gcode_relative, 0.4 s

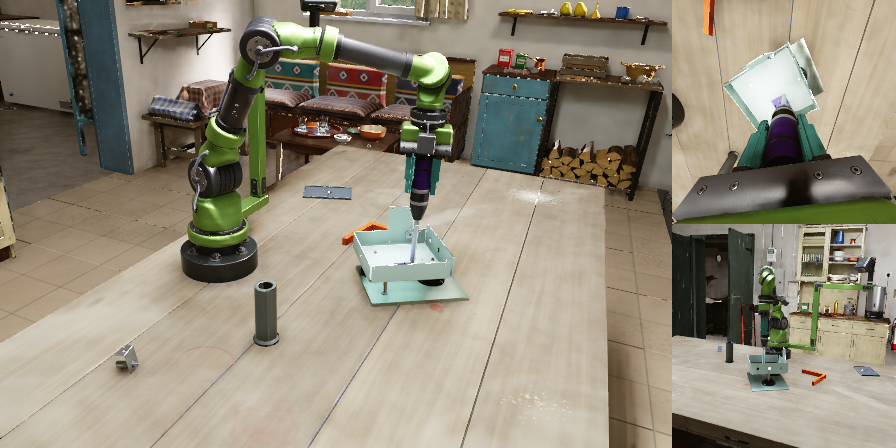R 419 100 995, 0 -1 -100, 96 28 0, 37. Camera 668 -895 1361, -36 84 -41, 91 41 4

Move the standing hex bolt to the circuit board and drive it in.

G91 G1 X-0.4 Y-0.2 Z-2.4 A0.0 B0.0 C0.0 S27.4
